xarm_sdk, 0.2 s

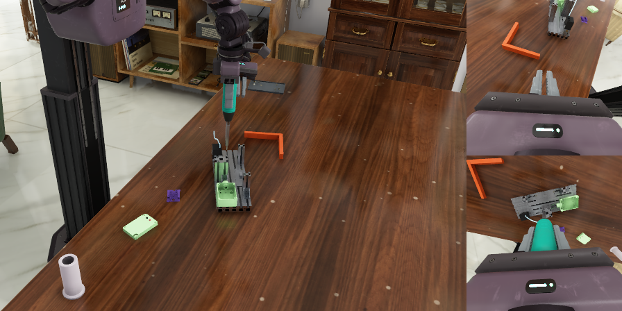R 492 -100 275, 0 0 -100, 33 -94 0, 36. L 395 284 107, 29 -76 -58, -89 -43 13, 8. Base. Camera 901 -1229 873, -27 79 -54, 94 35 4
right.set_servo_cartesian([491.9, -100.2, 275.1, 179.9, -0.2, 19.5])
right.set_gripper_position(279)
left.set_servo_cartesian([395.3, 284.1, 107.1, 167.7, -53.3, -54.1])
left.set_gripper_position(61)
base.move(0.0, 0.0, 0.0)

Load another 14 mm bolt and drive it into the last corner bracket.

right.set_servo_cartesian([503.1, -133.5, 262.6, 179.8, -0.1, 24.5])
right.set_gripper_position(203)
left.set_servo_cartesian([390.7, 332.7, 99.5, 168.0, -44.7, -52.8])
left.set_gripper_position(69)
base.move(-0.2, -0.2, 0.0)
